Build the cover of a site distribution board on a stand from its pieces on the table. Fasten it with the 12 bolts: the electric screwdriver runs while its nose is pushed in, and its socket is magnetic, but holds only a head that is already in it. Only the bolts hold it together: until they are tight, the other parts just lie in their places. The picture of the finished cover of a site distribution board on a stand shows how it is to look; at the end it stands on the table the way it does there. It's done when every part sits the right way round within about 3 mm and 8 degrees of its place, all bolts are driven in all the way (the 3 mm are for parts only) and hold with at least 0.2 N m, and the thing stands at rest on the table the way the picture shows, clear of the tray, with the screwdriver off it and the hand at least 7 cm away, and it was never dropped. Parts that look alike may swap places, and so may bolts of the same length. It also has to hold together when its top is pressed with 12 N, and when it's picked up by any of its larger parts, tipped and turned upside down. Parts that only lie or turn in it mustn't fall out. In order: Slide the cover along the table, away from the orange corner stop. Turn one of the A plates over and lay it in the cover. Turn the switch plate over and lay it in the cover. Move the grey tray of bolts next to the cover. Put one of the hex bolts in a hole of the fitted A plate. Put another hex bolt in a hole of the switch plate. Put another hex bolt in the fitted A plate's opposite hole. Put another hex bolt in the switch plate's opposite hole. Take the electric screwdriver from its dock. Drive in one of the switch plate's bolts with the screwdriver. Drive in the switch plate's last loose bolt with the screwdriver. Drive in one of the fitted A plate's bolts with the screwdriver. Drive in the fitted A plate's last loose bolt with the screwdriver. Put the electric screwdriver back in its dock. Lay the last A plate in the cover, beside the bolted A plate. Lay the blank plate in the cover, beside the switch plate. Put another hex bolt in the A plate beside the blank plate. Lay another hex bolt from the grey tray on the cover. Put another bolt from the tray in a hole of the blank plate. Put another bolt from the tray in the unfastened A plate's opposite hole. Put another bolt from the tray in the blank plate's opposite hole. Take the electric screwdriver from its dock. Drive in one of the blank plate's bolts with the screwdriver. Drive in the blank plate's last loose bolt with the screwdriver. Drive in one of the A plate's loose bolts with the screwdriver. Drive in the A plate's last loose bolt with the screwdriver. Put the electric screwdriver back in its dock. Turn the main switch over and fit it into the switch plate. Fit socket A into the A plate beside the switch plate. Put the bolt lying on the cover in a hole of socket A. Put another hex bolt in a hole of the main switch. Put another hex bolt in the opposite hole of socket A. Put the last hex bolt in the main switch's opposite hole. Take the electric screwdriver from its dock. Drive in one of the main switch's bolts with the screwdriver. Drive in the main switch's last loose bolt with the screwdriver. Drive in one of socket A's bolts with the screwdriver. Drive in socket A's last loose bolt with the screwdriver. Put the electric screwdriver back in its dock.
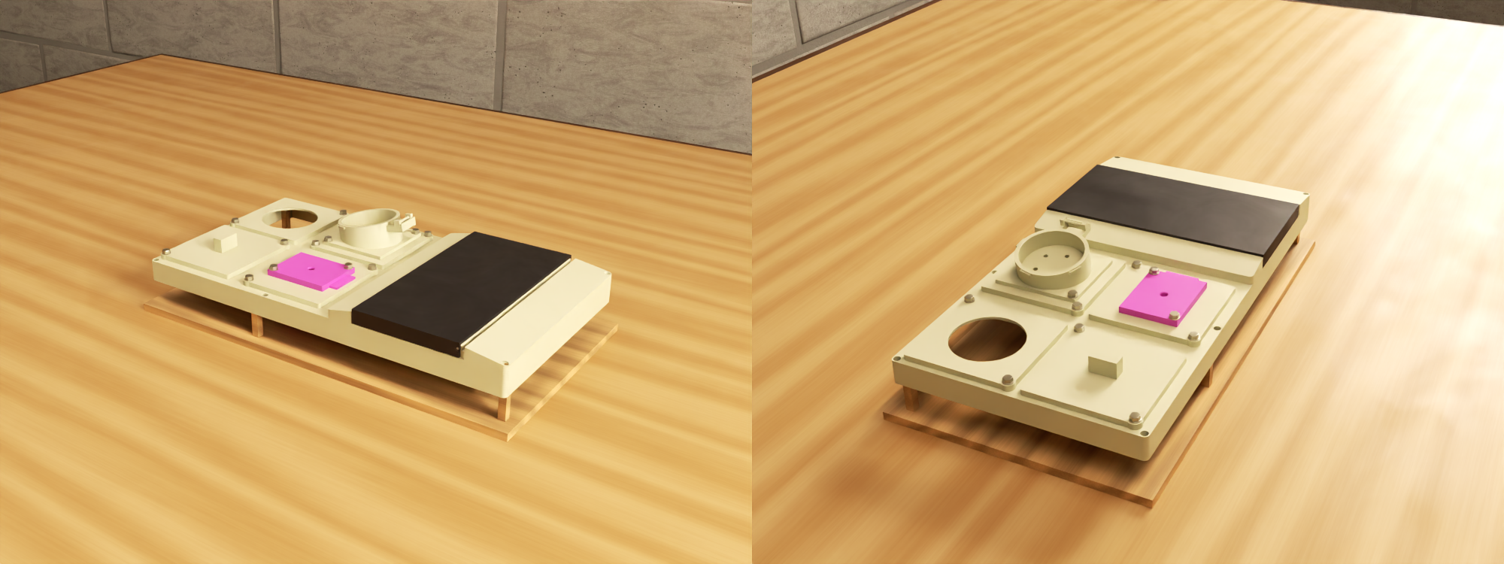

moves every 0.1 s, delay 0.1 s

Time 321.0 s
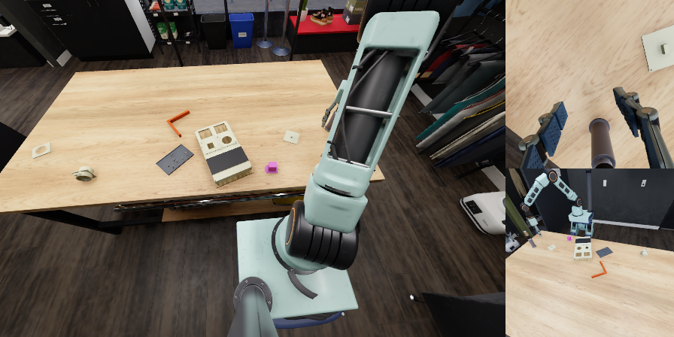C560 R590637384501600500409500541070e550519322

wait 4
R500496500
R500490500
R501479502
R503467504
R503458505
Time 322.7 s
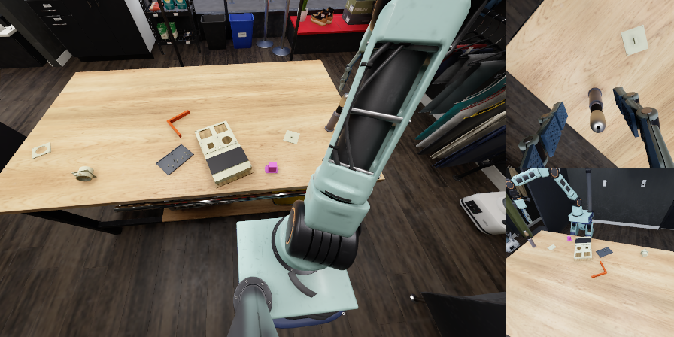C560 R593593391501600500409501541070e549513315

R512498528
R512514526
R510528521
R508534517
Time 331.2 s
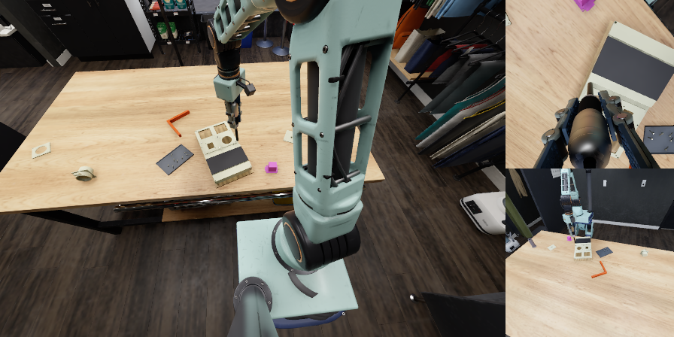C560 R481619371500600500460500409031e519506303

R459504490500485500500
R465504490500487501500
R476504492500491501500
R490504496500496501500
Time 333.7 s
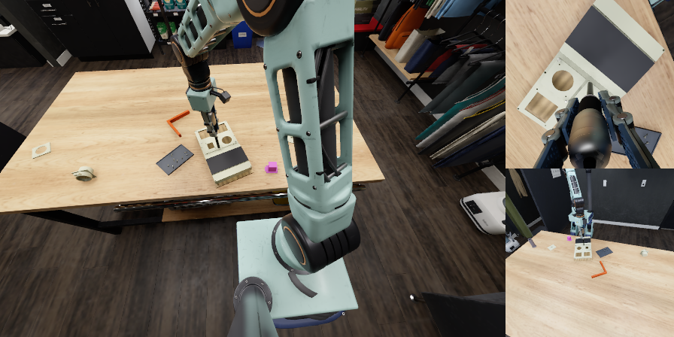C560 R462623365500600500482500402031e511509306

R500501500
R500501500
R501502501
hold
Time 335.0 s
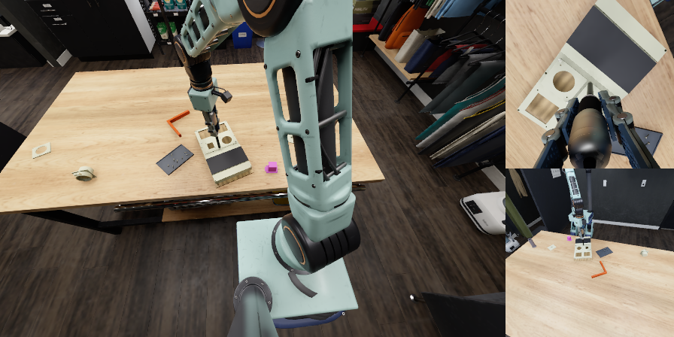C560 R463624366500600499482499402031e511510308

R499501499
hold
hold
R500499500
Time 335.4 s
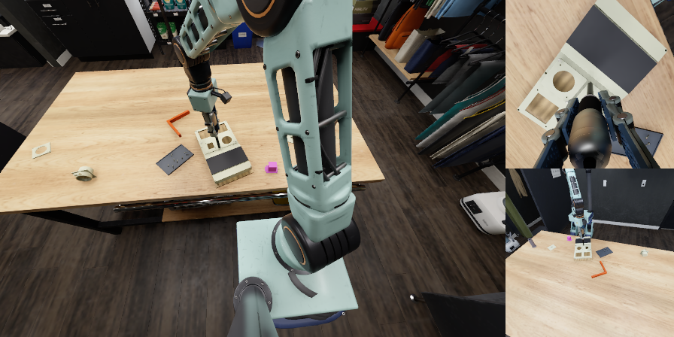C560 R463624366500600500482500402031e511510307

hold
hold
hold
Re504500503
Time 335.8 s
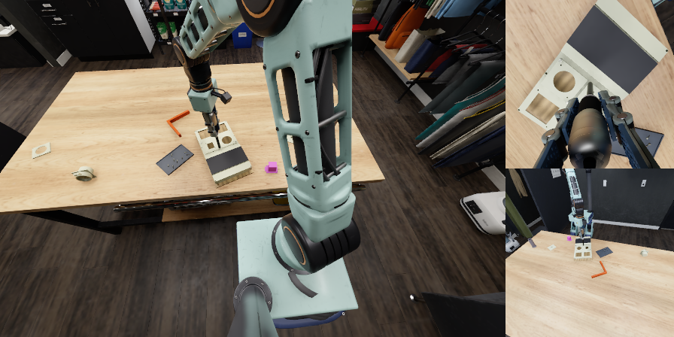C560 R463624366500600500482500402031e511510307

hold
R500501500
R499504499
R499506500
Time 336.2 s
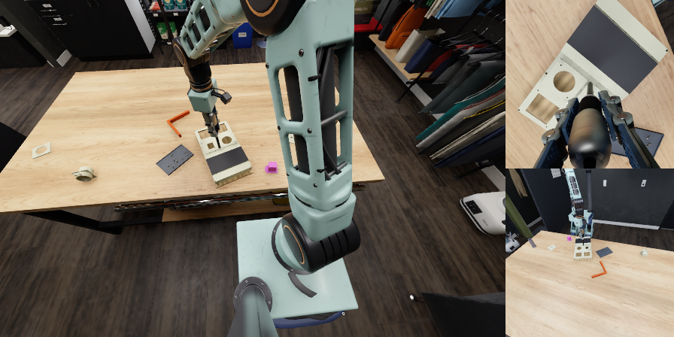C560 R463624366500600500482500402031e511510308

hold
R500504500
hold
R500505499
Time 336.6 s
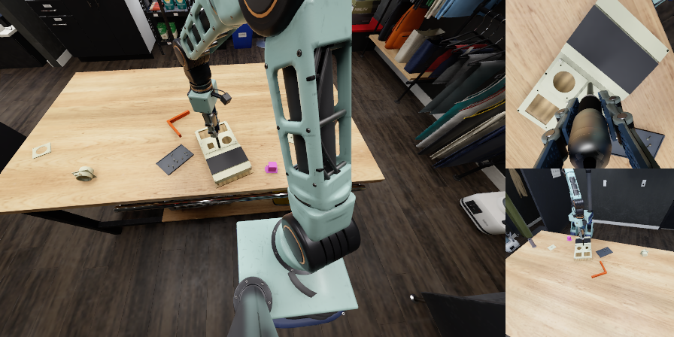C560 R463625366500600500482500402031e511510309

hold
hold
R500504500
hold
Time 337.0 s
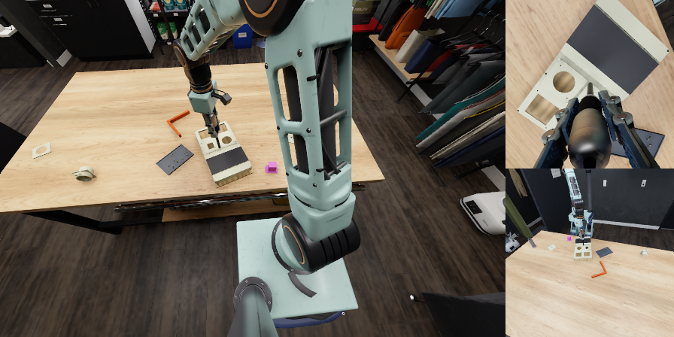C560 R463625366500600500482500402031e511510309

hold
R499505500
hold
hold
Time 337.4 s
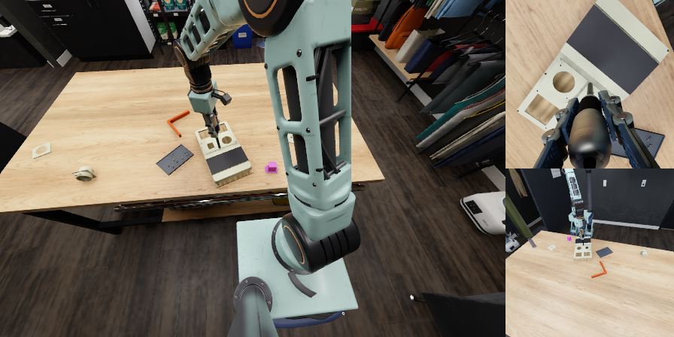C560 R463626366501600500482500402031e511510309

R499504499
R500505499
hold
hold
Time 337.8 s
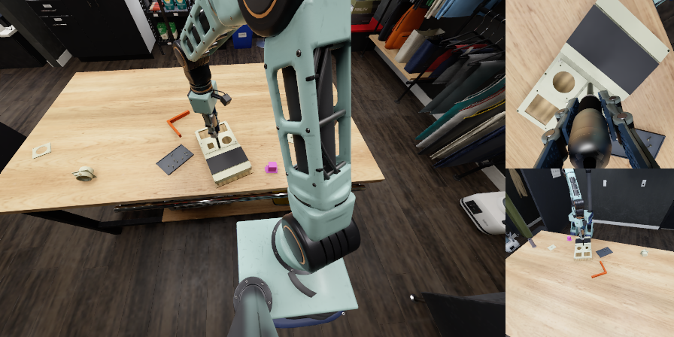C560 R463626366501600501482501402031e511510309

hold
hold
R500505500
hold
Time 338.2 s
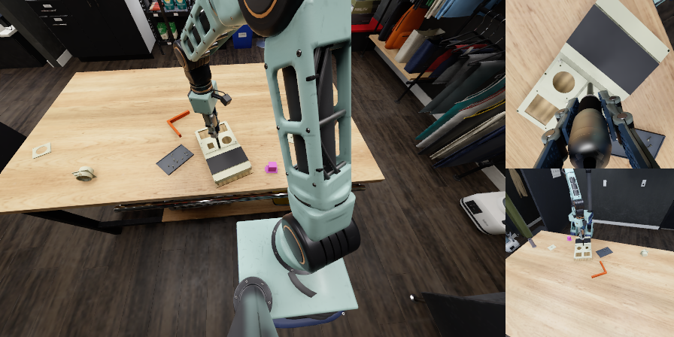C560 R463626366500600500482501402031e511510309

hold
hold
hold
R499505500
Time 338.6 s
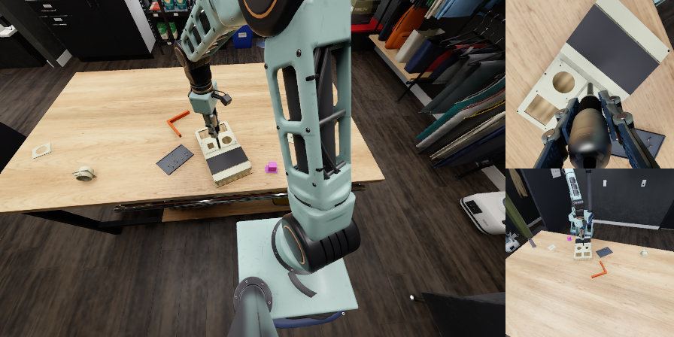C560 R463626366500600500482500402031e511510309

hold
hold
hold
R500505499
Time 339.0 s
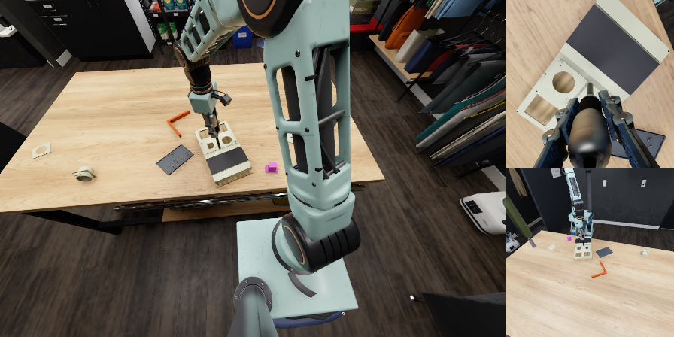C560 R463626366501600500482500402031e511511309

hold
hold
hold
hold
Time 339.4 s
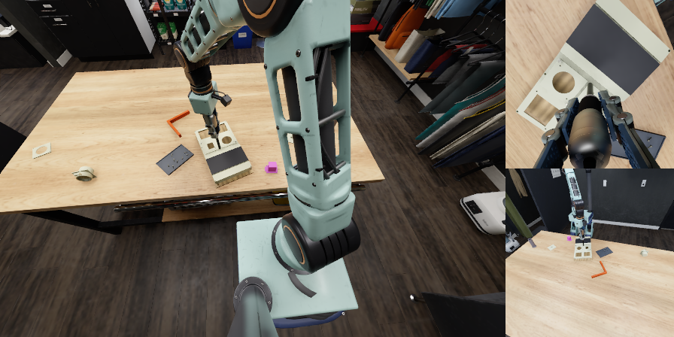C560 R463626366500600500482501402031e511510309

R500505500
hold
hold
hold
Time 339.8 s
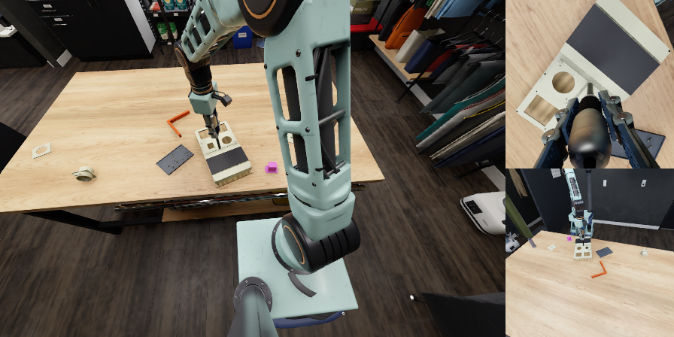C560 R463627366500600500482500402031e511511309

hold
Re504502504
hold
hold
hold
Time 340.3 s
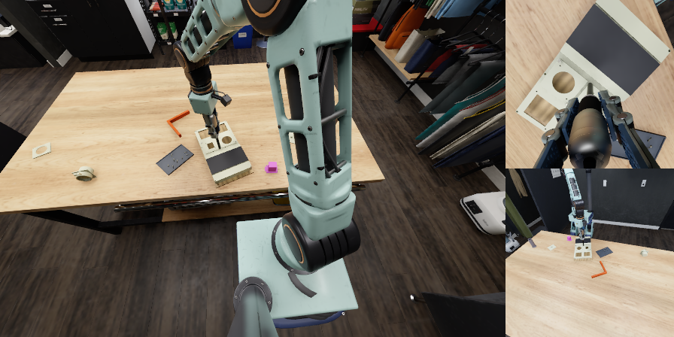C560 R463626366501600500482501402031e512511310

R499502500
R499499500
R496499499501500497500
R491501499501500492500
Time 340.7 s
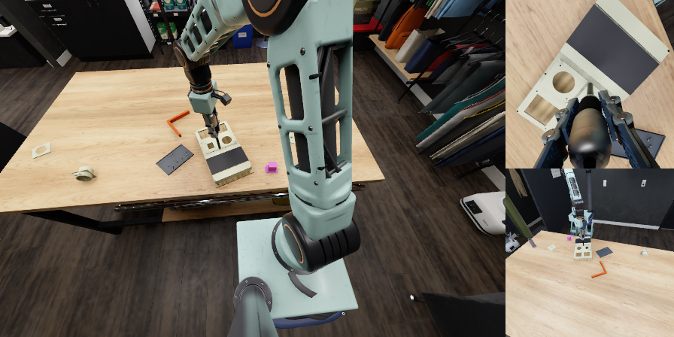C560 R463626366501600500482500402031e512511310

R487503499501500488500
R485504498501500486500
R485505498502500486500
R485505498502500486500
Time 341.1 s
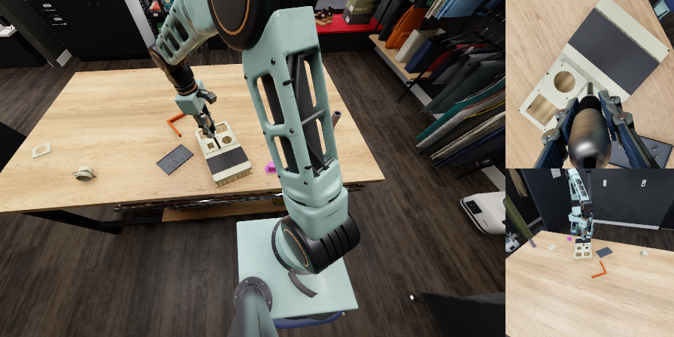C560 R458626366518598502483505402031e501516311

R486506499502500486500
R487506499502500487500
R491504499501500491500
R496500500
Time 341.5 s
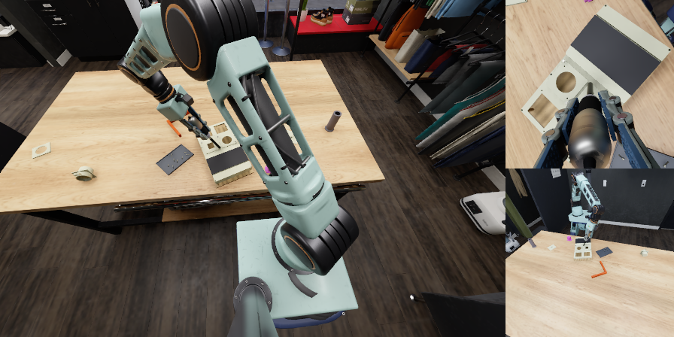C560 R452628365540592504484512402031e487526314

R498496500
R497492500
R497492500500500501500
R497494502500500502500
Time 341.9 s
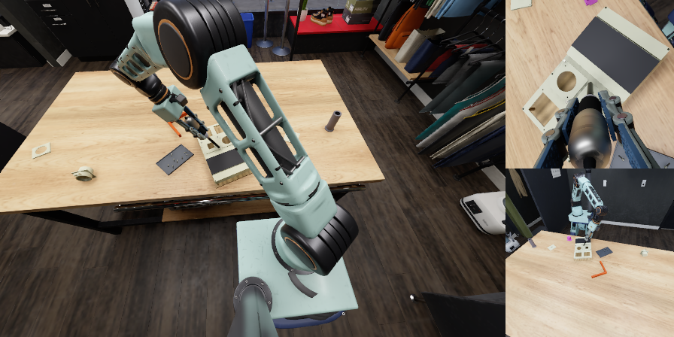C560 R450626365542591505485512402031e485528313

R495494506499500508500
R491493509499500514500
R488491512499500518500
R486491514498500520500
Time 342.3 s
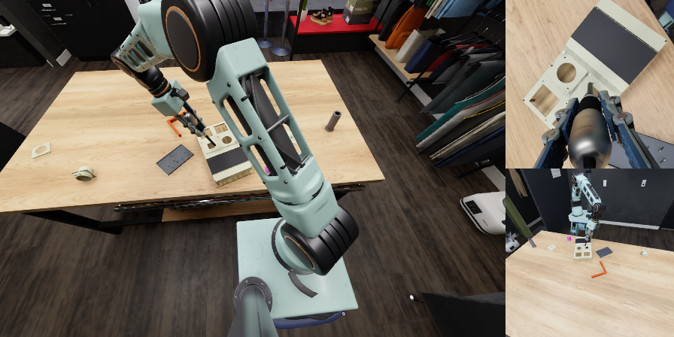C560 R447624367531595504484510402031e489525314

R487493514498500519500
R490497512498500516500
R493500507499500511500
R497502502
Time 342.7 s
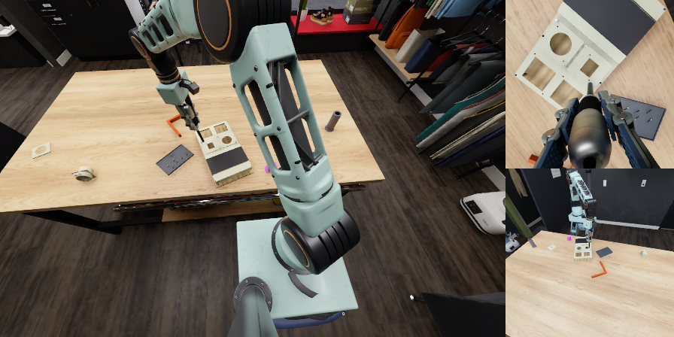C560 R442621372507600501482503402031e499521316

R499502500500499501500
hold
R501500500500500500500
hold
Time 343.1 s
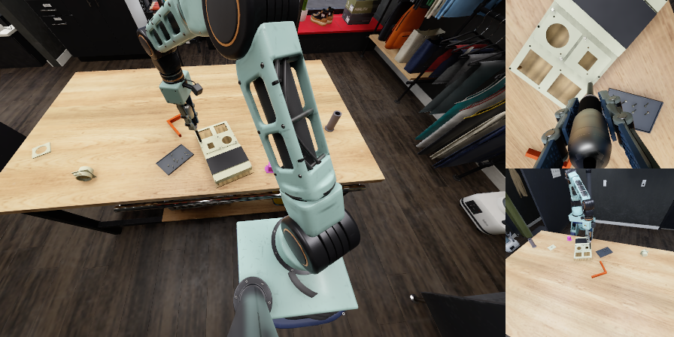C560 R441622373500600501483501401031e500520317

hold
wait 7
R501502500
R501504499
R501505499
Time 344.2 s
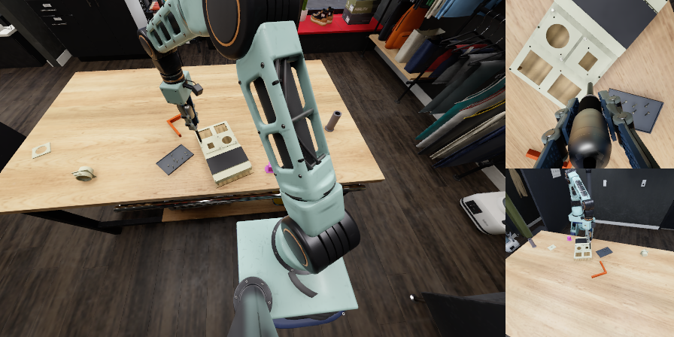C560 R441623373500600501483501402031e500520317

R500505500
R500506500
R500504500
hold
